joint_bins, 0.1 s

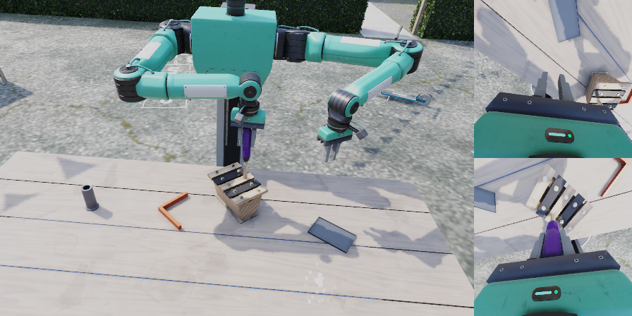R joints 85 9 -87 102 -94 92 98, 469 86 1040, -1 1 -100, -9 -100 -1, 29. L joints 103 71 -112 119 -91 79 -103, 481 373 1012, -1 0 -100, 50 -86 0, 22. Torso joints 704. Base. Camera 1412 95 1659, -81 -4 -59, -7 100 4

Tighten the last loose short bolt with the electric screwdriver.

130 128 129 129 130 129 129 1 128 128 128 128 128 128 128 53 128 128 128 128
